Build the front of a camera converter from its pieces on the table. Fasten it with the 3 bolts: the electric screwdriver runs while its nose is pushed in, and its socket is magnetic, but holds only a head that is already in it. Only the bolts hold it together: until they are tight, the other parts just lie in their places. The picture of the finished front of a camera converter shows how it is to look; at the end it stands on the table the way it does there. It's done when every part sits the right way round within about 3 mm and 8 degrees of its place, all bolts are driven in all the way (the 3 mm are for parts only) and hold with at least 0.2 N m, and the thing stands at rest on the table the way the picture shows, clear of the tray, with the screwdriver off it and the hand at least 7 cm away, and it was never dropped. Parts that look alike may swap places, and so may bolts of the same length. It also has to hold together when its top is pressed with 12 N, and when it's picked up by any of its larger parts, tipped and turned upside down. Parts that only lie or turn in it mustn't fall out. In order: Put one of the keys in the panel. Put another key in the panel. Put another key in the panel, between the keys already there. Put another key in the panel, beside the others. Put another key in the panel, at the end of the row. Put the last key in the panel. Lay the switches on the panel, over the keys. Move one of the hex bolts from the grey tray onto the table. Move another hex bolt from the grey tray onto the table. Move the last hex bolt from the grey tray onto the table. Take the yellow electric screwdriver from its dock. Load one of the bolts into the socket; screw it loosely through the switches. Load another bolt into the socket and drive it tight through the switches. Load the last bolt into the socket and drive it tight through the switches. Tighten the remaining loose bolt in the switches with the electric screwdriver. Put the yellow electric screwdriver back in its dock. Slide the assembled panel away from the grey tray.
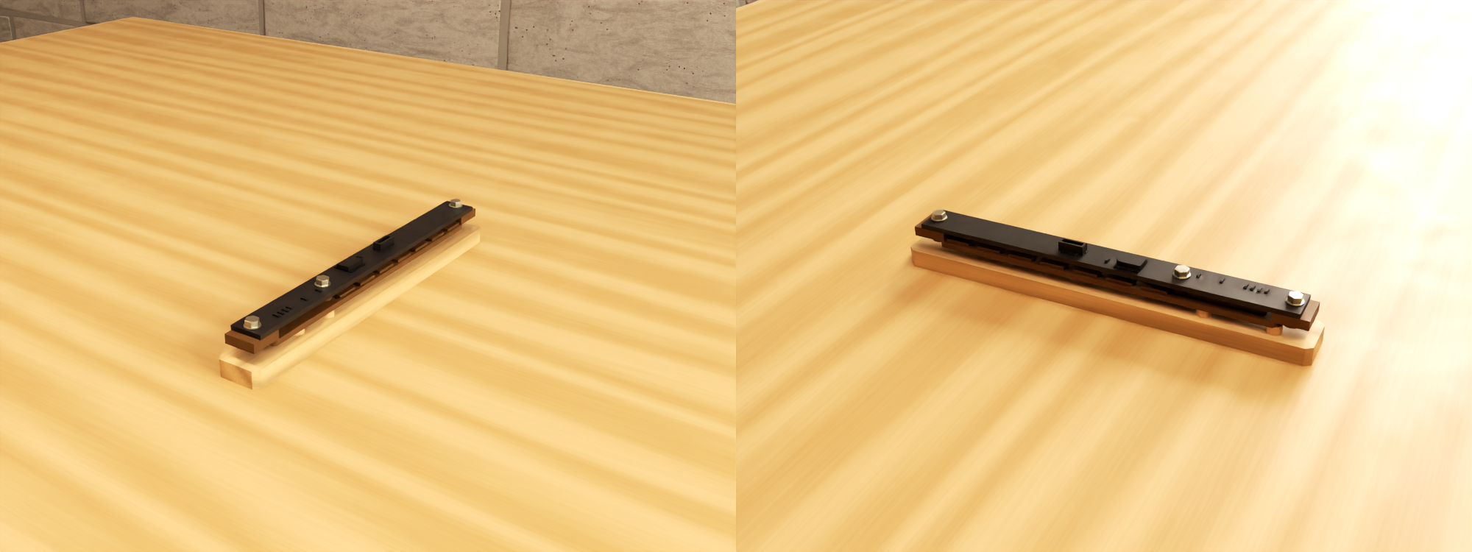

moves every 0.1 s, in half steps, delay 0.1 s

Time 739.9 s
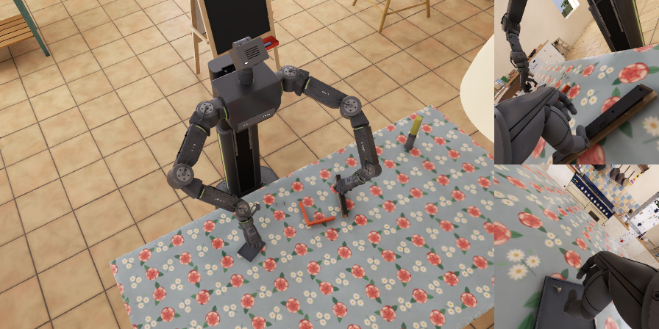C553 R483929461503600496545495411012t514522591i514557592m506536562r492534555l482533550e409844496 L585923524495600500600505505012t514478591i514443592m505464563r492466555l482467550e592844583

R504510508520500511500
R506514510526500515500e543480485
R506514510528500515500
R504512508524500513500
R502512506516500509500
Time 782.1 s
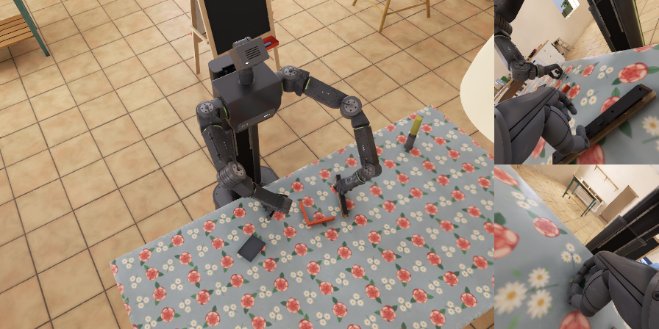C553 R495940510497600504440494580000t515532590i516544591m505538554r492535548l482535544e460846497 L585923524495600500600505505012t514478591i514443592m505464563r492466555l482467550e592844583

hold
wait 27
R498494502
R498480502
R498468500500502500500
R498466500500508500500t501503499i500496498
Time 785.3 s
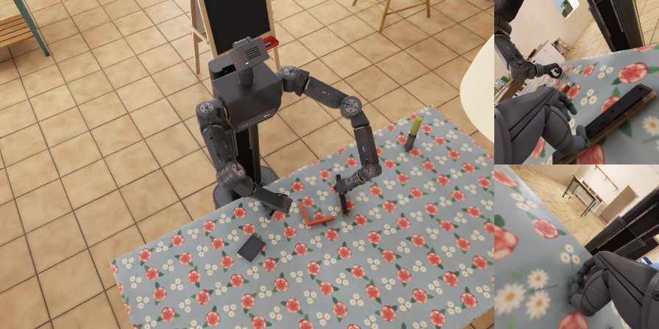C553 R495938510497600504440494580000t515532590i516544591m505538554r492535548l482535544e460846497 L585923524495600500600505505012t514478591i514443592m505464563r492466555l482467550e592844583

R498472500500516500500
R496482500500526500500
R496490498500536500500
R496494498500542500500
R496494496500544500500
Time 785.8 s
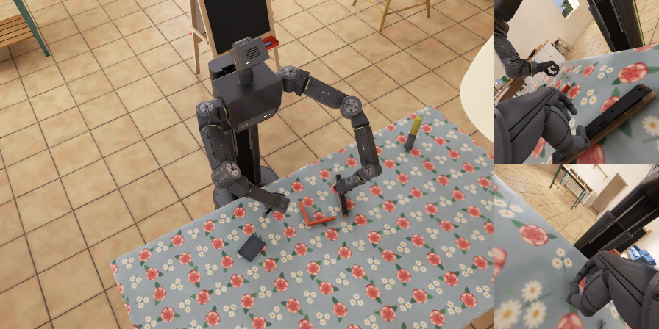C553 R495933510497600505455495589000t516532590i516544591m505538554r492535548l482535544e455842495 L585923524495600500600505505012t514478591i514443592m505464563r492466555l482467550e592844583

R496494496500544500500
R496494496500546500500
R496494498500546498500
R496494498500546498500
R496496498500544498500e454508494
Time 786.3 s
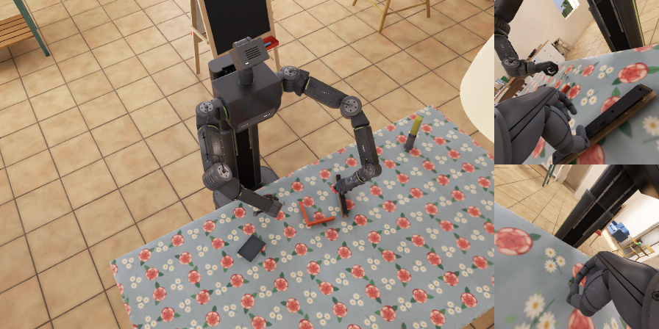C553 R495932509499600505489495599000t516532590i516544591m505538554r492535548l482535544e447841493 L585923524495600500600505505012t514478591i514443592m505464563r492466555l482467550e592844583

R496496498500544500500
R496496498500544500500
R498496498500546500500
R498498498500546498500
R498500498500544498500
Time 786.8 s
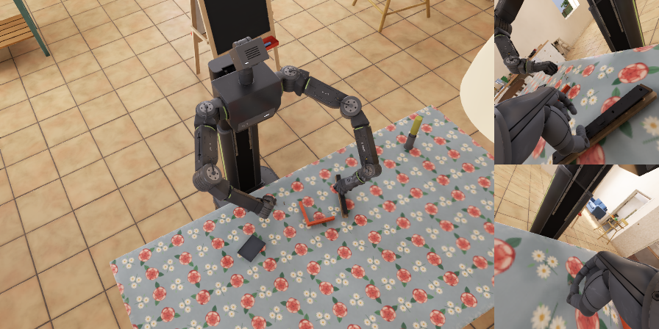C553 R494931508500600505523495597000t516532590i516543591m505538554r492535548l482535544e437841492 L585923524495600500600505505012t514478591i514443592m505464563r492466555l482467550e592843583

R498500498500544498500
R498500500500544500500
R498500500500546500500
R498502500500546500500
R498502500500544498500
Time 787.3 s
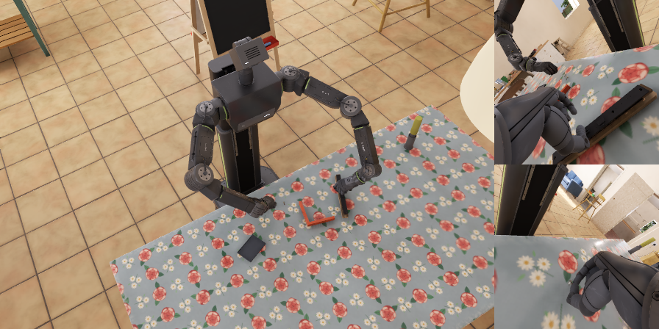C553 R494932507502600504555495583000t516532590i516543591m505538554r492535548l482535544e429840492 L585923524495600500600505505012t514478591i514443592m505464563r492466555l482467550e592843583

R500502500500544498500
R500502500500544498500t500503498
R500504498500546500500
R500502500500546500500
R498502500500542500500
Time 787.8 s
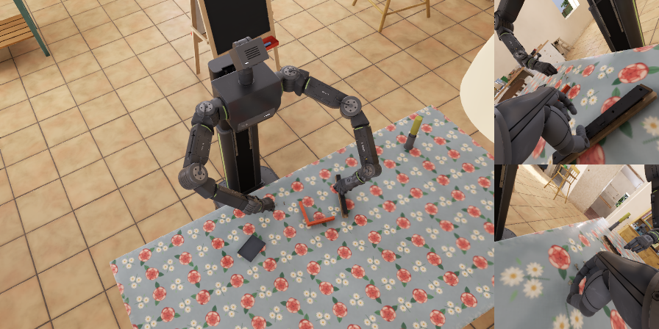C553 R495933507504600503580495559000t516532590i516543591m505538554r492535548l482535544e423839492 L585923524495600500600505505012t514478591i514443592m505464563r492466555l482467550e592843583

R498502500500538500500
R498504500500530500500
R498506502500520500500
R498508502500512500500
R498514502
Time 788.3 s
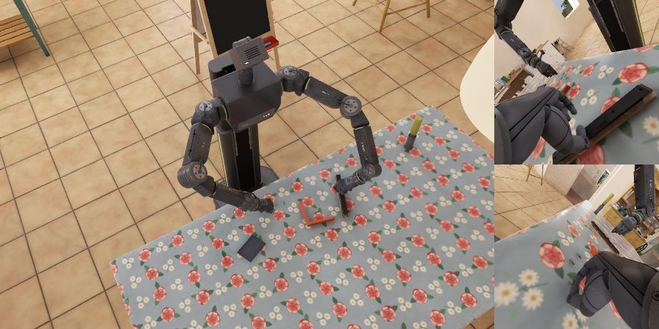C553 R494934506504600503592495538000t515532590i516543591m505538554r492535548l482535544e423836492 L585923524495600500600505505012t514478591i514443592m505464563r492466555l482467550e592843583

R500516500
R500518500
R498518500
R498518502t500503499
R498514502
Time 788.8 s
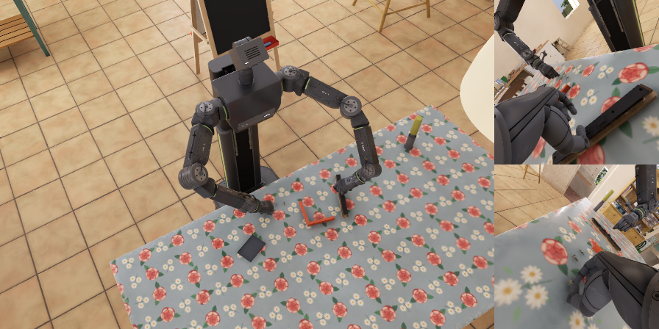C553 R494938506504600503593495537000t515532590i516543591m505538554r492535548l482535544e423839492 L585923524495600500600505505012t514478591i514443592m505464563r492466555l482467550e592843583

hold
R498504502t500503499
hold
hold
hold
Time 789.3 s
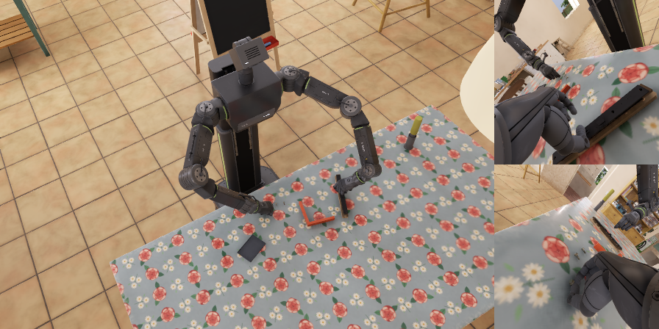C553 R494939506504600503593495537000t515532590i516544591m505538554r492535548l482535544e423841492 L585923524495600500600505505012t514478591i514443592m505464563r492466555l482467550e592843583

hold
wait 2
Rt500502499i500498499
Rt500500499i500499500
Rt500499500i500501500
Rt500498500i500502500
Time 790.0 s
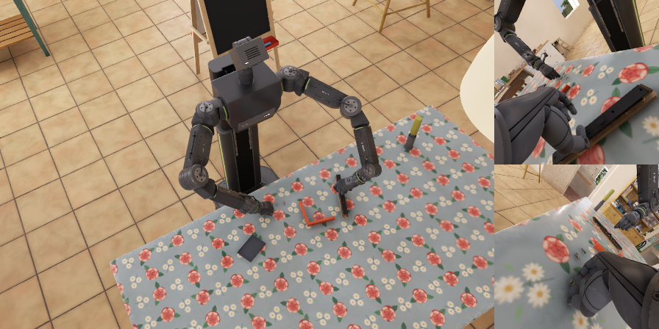C553 R494939506504600503593495537000t515531590i516544591m505538554r492535548l482535544e423841492 L585923524495600500600505505012t514478591i514443592m505464563r492466555l482467550e592843583

Rt500497500i499503500
Rt500497500i499503500
Rt500495500i499508500m500500502r500499502l500500501
Rt500497500m500499506r500499504l500500503
Rt500498501r500499503l500499503
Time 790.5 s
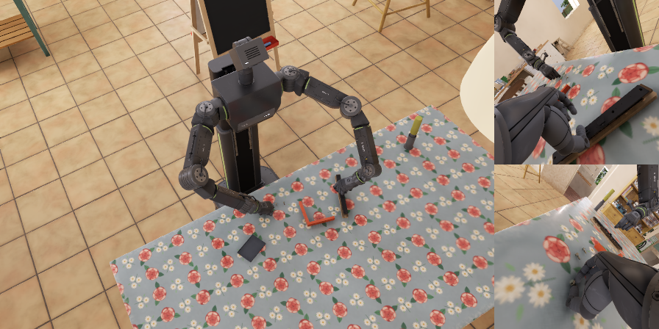C553 R494939506504600503593495537005t515527590i515550591m505538555r492535549l482535544e423841492 L585923524495600500600505505012t514478591i514443592m505464563r492466555l482467550e592843583

Rm500500505
Rm500500502r500500502l501498503
Rm500500502
hold
Rm500500502r500500502l500500501
Rt500499501l500500501
Rr500500502
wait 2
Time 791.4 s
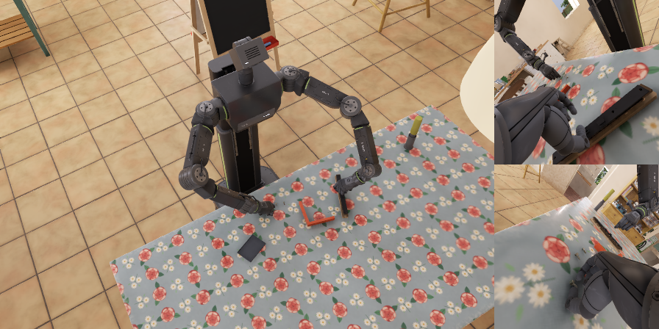C553 R494939506504600503593495537007t515526590i515554591m505537562r492534555l482532550e423841492 L585923524495600500600505505012t514478591i514443592m505464563r492466555l482467550e592843583

hold
R500496502
R504484502t500498500
R512468506t500494501i500503500
R531458517t500496500
R549454530498500498500t500498500
R561458534
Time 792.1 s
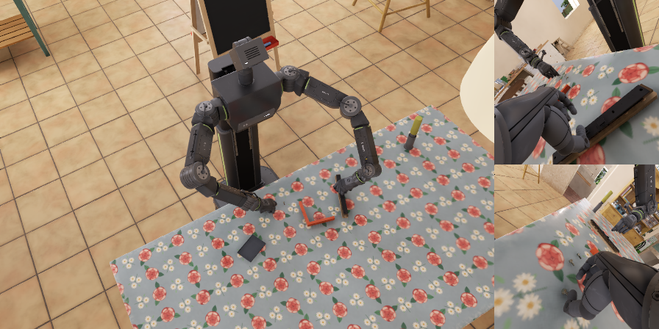C553 R498934508505600502593495537012t514522591i515556591m505537562r492534555l482532550e426836492 L585923524495600500600505505012t514478591i514443592m505464563r492466555l482467550e592843583

R559462532
R545472526
R529478517
R514488510
hold
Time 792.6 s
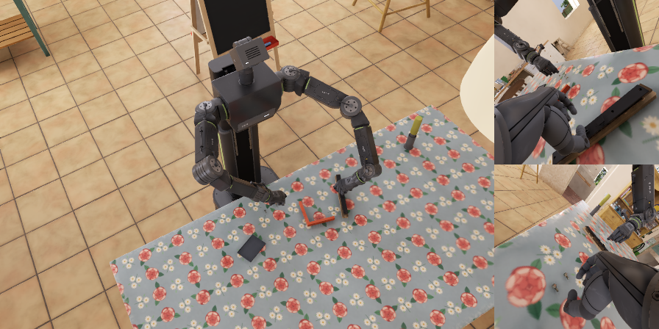C553 R508927513505600502593495537012t514522591i515556591m505537562r492534555l482532550e439828491 L585923524495600500600505505012t514478591i514443592m505464563r492466555l482467550e592843583

hold
hold
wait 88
B501502500
B503512500
B506526500
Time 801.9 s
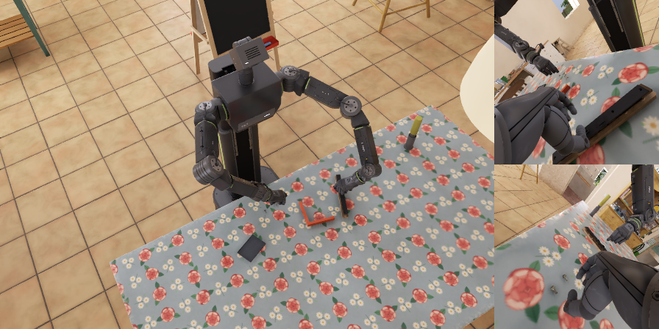C553 R509927513505600502593495537012t514522591i515556591m505537562r492534555l482532550e440827491 L585923524495600500600505505012t514478591i514443592m505464563r492466555l482467550e592843583

B510538499
B511543500
B510538500
B507526500
hold
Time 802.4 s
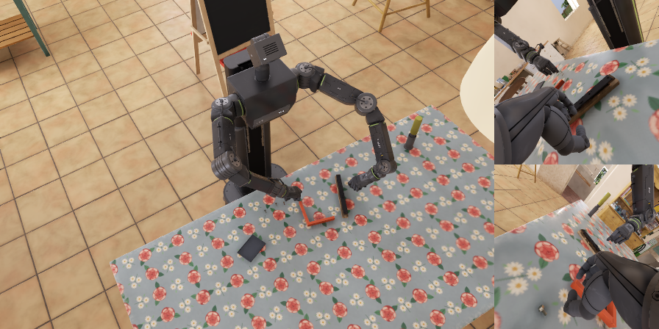C553 R528927519505600502593495537012t514522591i515556591m505537562r492534555l482532550e458827496 L605924529494600500600506505012t514478591i514443592m505464563r492466555l482467550e610844588

hold
hold
hold
hold
hold
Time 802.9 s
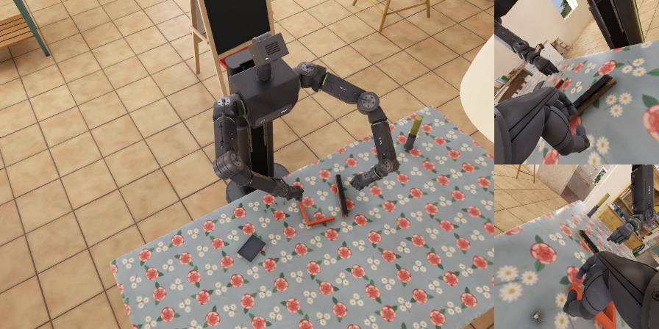C553 R529927519506600502593494537012t514522591i515556591m505537562r492534555l482532550e461827497 L605923529495600500600505505012t514478591i514443592m505464563r492466555l482467550e613843589

hold
hold
hold
hold
hold
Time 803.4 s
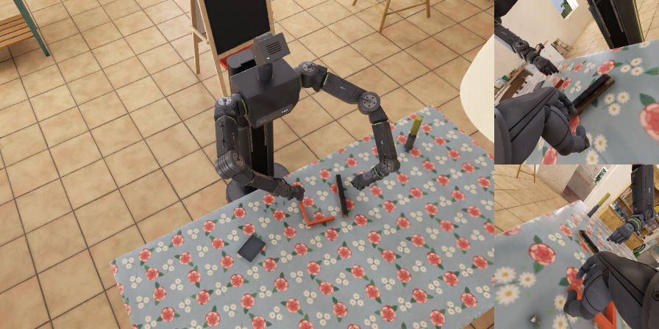C553 R530927519505600502593495537012t514522591i515556591m505537562r492534555l482532550e461827497 L606923529495600500600505505012t514478591i514443592m505464563r492466555l482467550e613843589

hold
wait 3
Li500499501
Lt500504505i499494507m499499506r500500503
Lt500514512i500483513m499491525r499501516l501502509
Lt501525513i501473511m498469539r498483539l499495529
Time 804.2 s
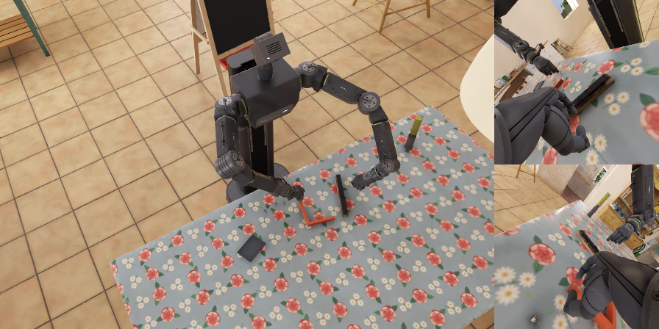C553 R530927519505600502593495537012t514522591i515556591m505537562r492534555l482532550e461827497 L606923529495600500600505505014t514479592i514441594m505464564r492467556l482467550e613843589

Lt500527508i502477505m499450535r497455544l496470540
Lt499519502i502486500m499454518r498449530l493447527
Lt498509499i503494499m500478504r500461509l494453510
Lt498504499m500490500r500482500l498473497
Lm500496500r500491499l500490496
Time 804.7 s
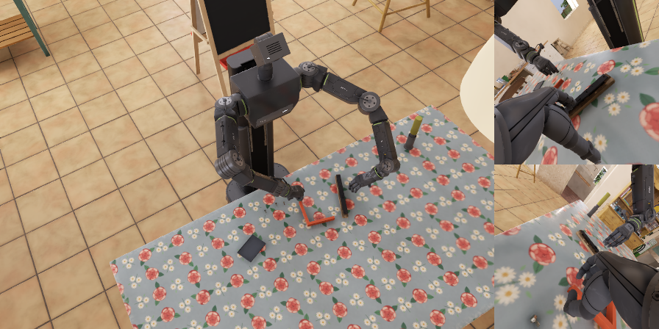C553 R530927519505600502593495537012t514522591i515556591m505537562r492534555l482532550e461827497 L606923529495600500600505505081t514509604i516411604m503414606r489420604l477424591e613843589

Lr500494499l500495497
Lr500497499
hold
Ll500497498
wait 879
L498492502
L500476502
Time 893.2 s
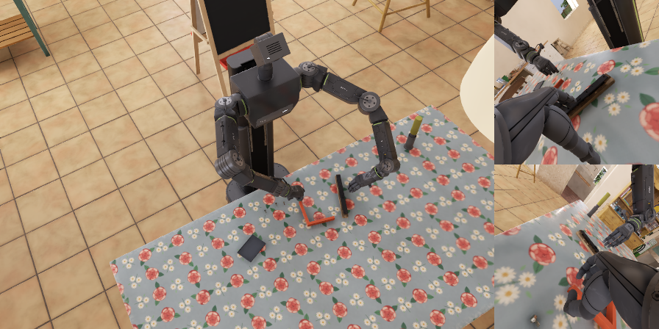C553 R530927519505600502593495537012t514522591i515556591m505537562r492534555l482532550e461827497 L606923529495600500600505505081t513511603i518411604m503410606r489410602l477415587e613843589

L502458506500498502500t500496501i500504501m500504499r500504500l500504502
L506448514500492506500t500491501i500509501m500509499r500509500l500505502
L509448524500484512500t500494502i500504501m500502500r500506500l499501500
L511458530499476520500t500477503i500512502m500507501r500507500l499501500
L513472534499470526500t502462497i499520501m500511500
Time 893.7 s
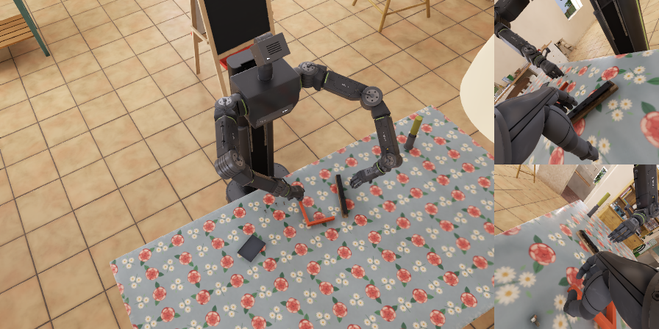C553 R530927519505600502593495537012t514522591i515556591m505537562r492534555l482532550e461827497 L607915531492600499599508509074t513504605i518418605m504417605r490417602l478421590e616839594

L515482539499466530500t503454492i499525500m500515499r500503500
L517486541497464530500
L519486543497464530500t499519500i501495498m500504500r500509500l499503501
L519488543499464530500t498536504i501484499m500495500r500504500l499500500
L521488543499464530500t498538504i501481499m500491500r500498500l500496499
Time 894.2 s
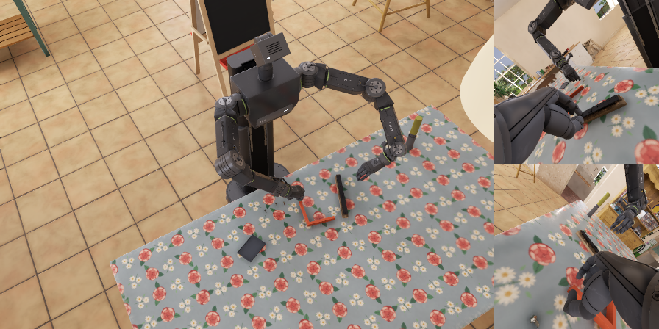C553 R530927519505600502593495537012t514522591i515556591m505537562r492534555l482532550e461827497 L610910539472596493590529533014t515462600i517440606m504430605r490422602l477424591e621840608

L519490541499464530500m500492500
L519488541497464530500i500495500r500496500
L519488543497464530500
L517488543499464530500
L517488543499466530500
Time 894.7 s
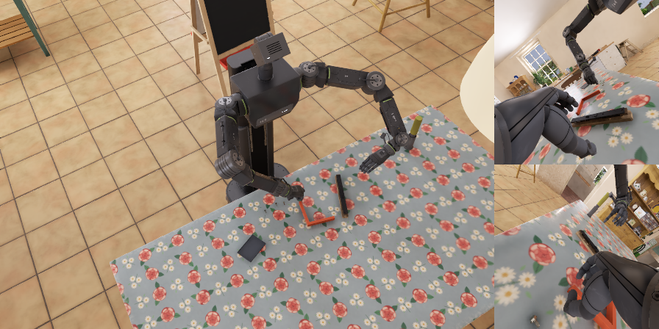C553 R530927519505600502593495537012t514522591i515556591m505537562r492534555l482532550e461827497 L614908548454587482568547556066t513500604i518421605m503421605r490421602l477420590e622843622

L515488541499466530500
L515490543497464530500
L515490543497464530500
L515490543499464530500
L515492543499466530500
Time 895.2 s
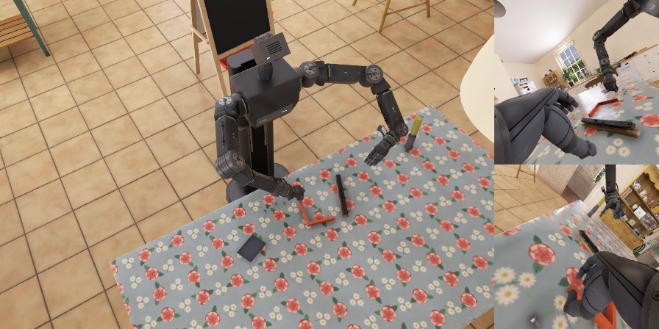C553 R530927519505600502593495537012t514522591i515556591m505537562r492534555l482532550e461827497 L618905556443575467538561570066t513500604i518422605m503421605r490421602l477420590e622844635

L513492542499466530500
L513490542497464528500
L513488542497464528500
L515488543499464530500
L515488543499464530500
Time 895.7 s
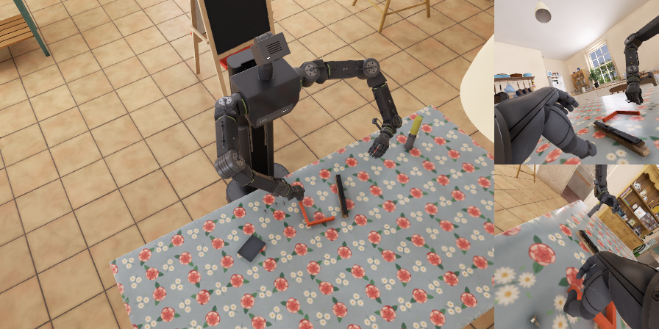C553 R530927519505600502593495537012t514522591i515556591m505537562r492534555l482532550e461827497 L622903565439561449503566575066t513500604i518422605m503421605r490421602l477420590e619843647

L515488543499464530500
L513488542497466530500
L513488542497466530500
L513488542499466528500
L513488542499464528500
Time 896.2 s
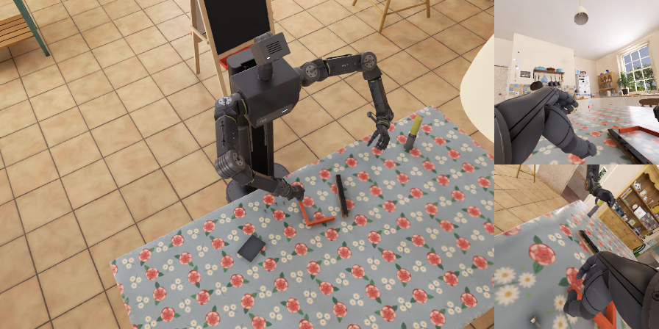C553 R530927519505600502593495537012t514522591i515556591m505537562r492534555l482532550e461828497 L625900574443546432468563570066t513500604i518422605m503421605r490421602l477420590e617839656

L511490542499464528500
L511490542497464530500
L511490542497464530500
L513490540497464530500
L513490540499466528500
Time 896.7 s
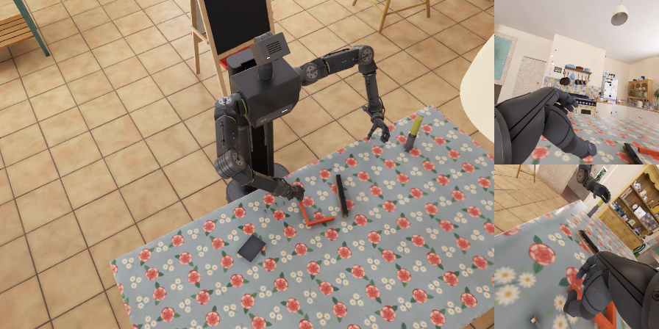C553 R530927519505600502593495537012t514522591i515556591m505537562r492534555l482532550e461828497 L629897583455534417437553556066t513500604i518422605m503421605r490421602l477420590e614834663

L513488540499466528500
L511488540499464530500e481480529
L511488538497464530500
L511490538497464530500
L513488538497466528500
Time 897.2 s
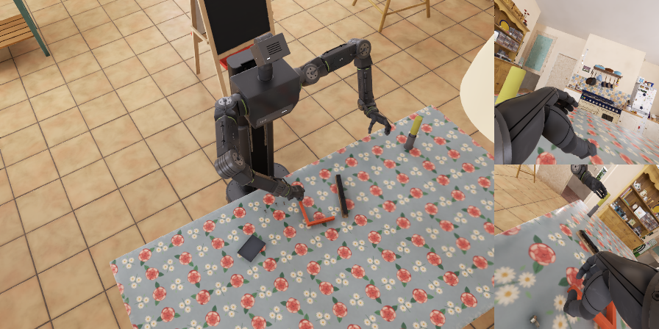C553 R530927519505600502593495537012t514522591i515556591m505537562r492534555l482532550e461828497 L633895591473525407413536535066t513500604i518422605m503421605r490421602l477420590e610829669

L515490539499464528500
L515492537499464528500
L515494535499466528500e481482523
L521496539497468528500
L533500545497472524500
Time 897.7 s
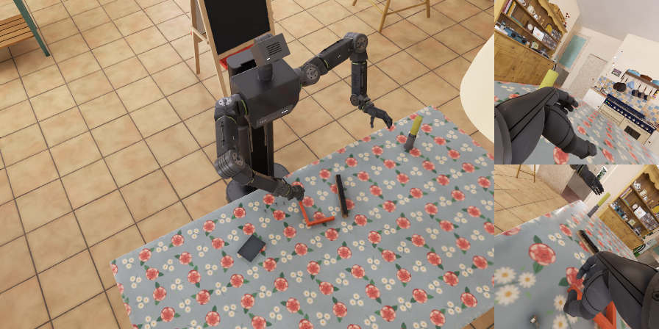C553 R530927519505600502593495537012t514522591i515556591m505537562r492534555l482532550e461828497 L638893599494520402402515509066t513500604i518422605m503421605r490421602l477420590e606824674

L554508560
L578512569
L592520571
L598524563
L604526551
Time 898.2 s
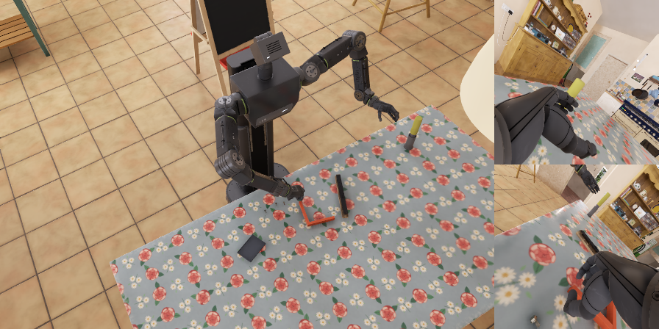C553 R530927519505600502593495537012t514522591i515556591m505537562r492534555l482532550e461828497 L652895612504519402400505497066t513500604i518422605m503421605r490421602l477420590e606823674

L607522536
L604514513
L590506497
L568500486
L544498487
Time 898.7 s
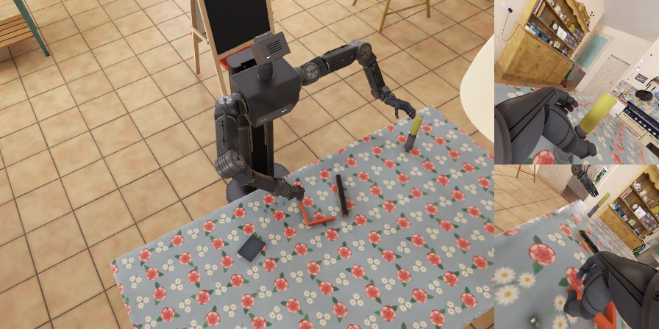C553 R530927519505600502593495537012t514522591i515556591m505537562r492534555l482532550e461828497 L675900618503519402400505498066t513500604i518422605m503421605r490421602l477420590e612832666

L522498491
hold
L500498498500498500500
hold
hold
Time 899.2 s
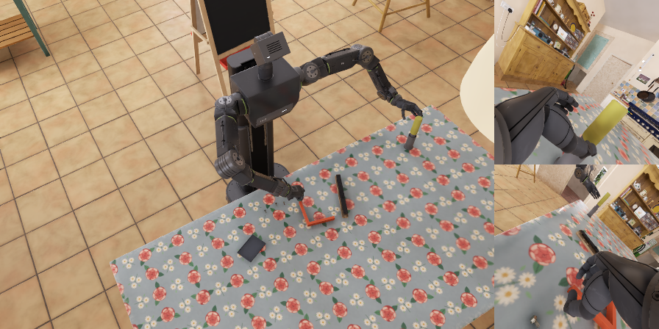C553 R530927519505600502593495537012t514522591i515556591m505537562r492534555l482532550e461828497 L681900617504519402400505497066t513500604i518422605m503421605r490421602l477420590e614835663

hold
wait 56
L498498492
L499498476
L502500452
L504500430
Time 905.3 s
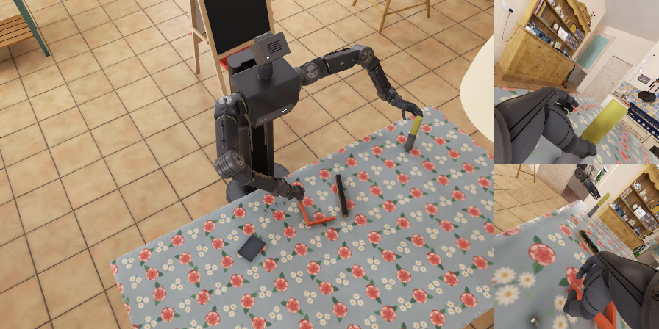C553 R530927519505600502593495537012t514522591i515556591m505537562r492534555l482532550e461828497 L681900615504519402400504496066t513500604i518422605m503421605r490421602l477420590e614835662

L505498422
L503496424
L500496434
L500496440
L498498448
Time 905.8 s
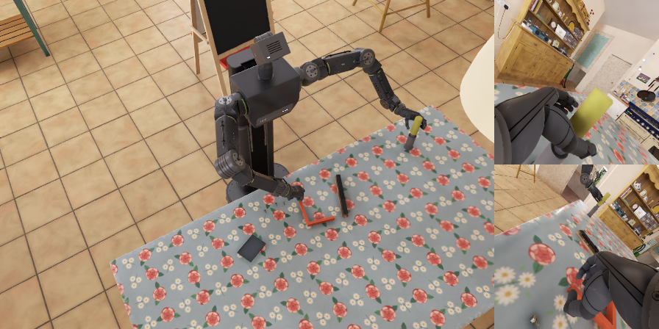C553 R530927519505600502593495537012t514522591i515556591m505537562r492534555l482532550e461828497 L682900601504519402400505496066t513500604i518422605m503421605r490421602l477420590e615837659

L499498462
L499498474
L499498480
L498498486
L498498492
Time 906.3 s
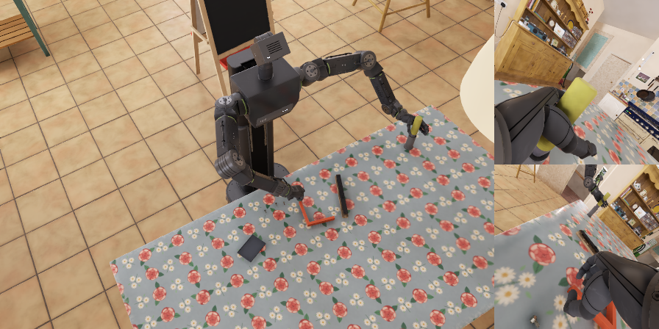C553 R530927519505600502593495537012t514522591i515556591m505537562r492534555l482532550e461828497 L683900591504519402400505497066t513500604i518422605m503421605r490421602l477420590e616839656

hold
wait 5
Lt500499500i500501500m500501500l500498499
Lt500494500i500505500m500505500r500505500l500502501
Ll500504502
Lt500494500i500505500m500505500l500506502
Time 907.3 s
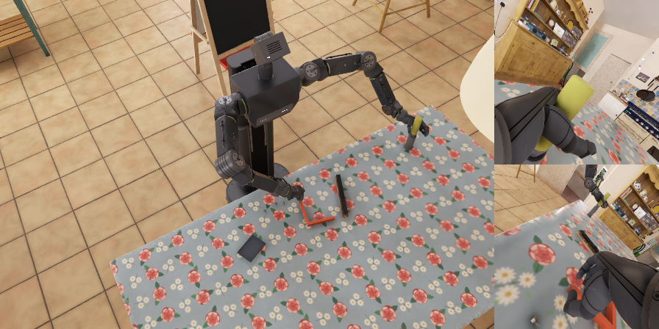C553 R530927519505600502593495537012t514522591i515556591m505537562r492534555l482532550e461828497 L683901590504519402400505496061t513497604i518424605m504424605r490423602l477420590e617839656

Lt500495500i500505500m500505500r500505500l500504501
Lt500495500i500505500m500505500r500505500l500505501
Lt500495500i500505500m500505500r500505500l500506500
Lt500495500i500505500m500505500r500505500
Lt500495500i500505500m500505500r500505500l500504500
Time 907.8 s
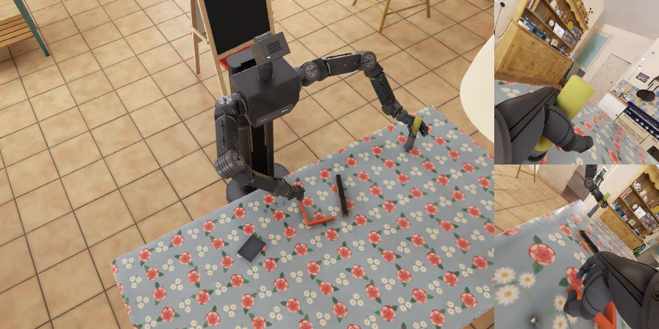C553 R530927519505600502593495537012t514522591i515556591m505537562r492534555l482532550e461828497 L683901590504519402400505496046t513490604i518432605m504431605r490431602l477430592e617839656

Li500505500m500505500r500505500l500505500
Lt500496500i500505500m500505500r500505500l500505500
Lt500496500i500505500m500504500r500505500l500505500
Li500505500m500504500r500505500l500505500
Lt500496500i500505500m500504500r500505500l500505500
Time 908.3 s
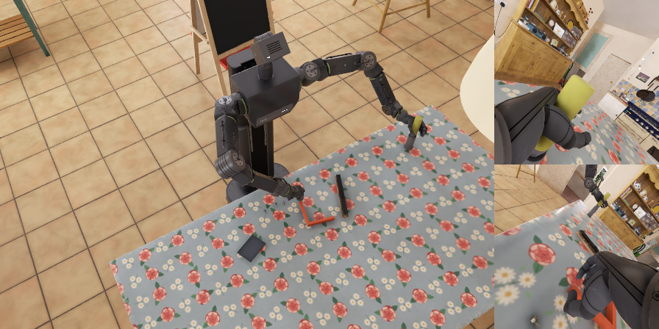C553 R530927519505600502593495537012t514522591i515556591m505537562r492534555l482532550e461828497 L683901590504519402400505496032t513484604i518439605m504439605r490438602l477437592e617839656

Lt500496500i500505500m500504500r500505500l500505500
Lt500496500i500505500m500504500r500505500l500505500
Lt500496500i500505500m500504500r500505500l500505500
Lt500496500i500505500m500504500r500506500l500505500
Lt500501500i500505500m500504500r500506500l500505500
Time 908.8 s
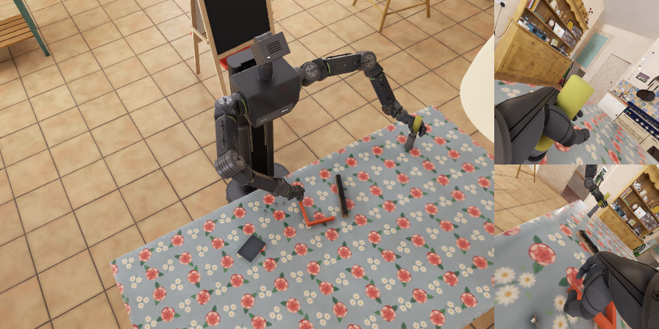C553 R530927519505600502593495537012t514522591i515556591m505537562r492534555l482532550e461828497 L683901590504519402400505496021t513479604i518447605m504445605r490446602l477444592e617839656

Li500505500m500504500r500506500l500505500
Li500506500m500504500r500506500l500505500
Li500506500m500504500r500506500l500505500
Li500506500m500504500r500506500l500506500
Li500500499m500504500
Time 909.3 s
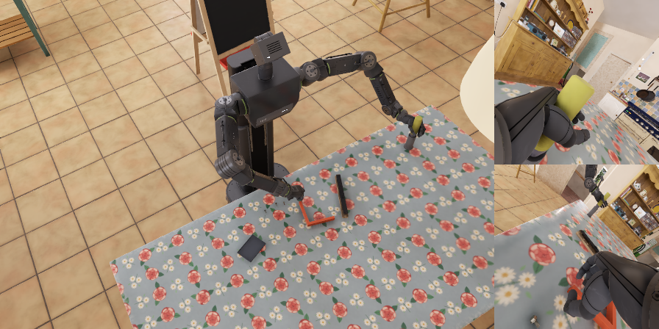C553 R530927519505600502593495537012t514522591i515556591m505537562r492534555l482532550e461828497 L683901590504519402400505496016t513480604i518454606m504451605r490455603l476452592e617839656

Lt500499500i500499499m500505500l501500500
Lm500505500
Lm500505500
Lt501481495i499509497m500502498r500501500l501502499
Lt503467487i499517493m500505496
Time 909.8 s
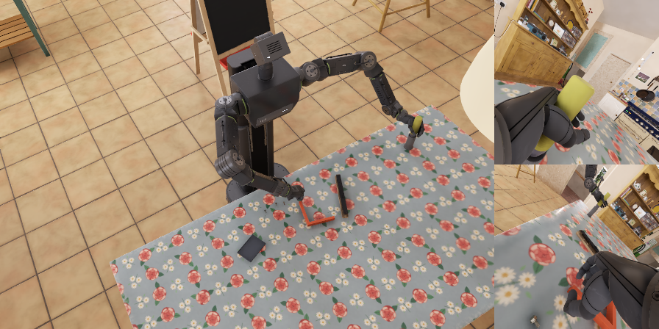C553 R530927519505600502593495537012t514522591i515556591m505537562r492534555l482532550e461828497 L683901590504519402400505497012t513480604i518454605m504457605r490458603l477452592e617839656

Lt505461479i498521489m500507494
Lt504474486l501504499
Li500522488m501506497r500503500
L498490502t504480490i498523488
L498476502t504479489m501506498
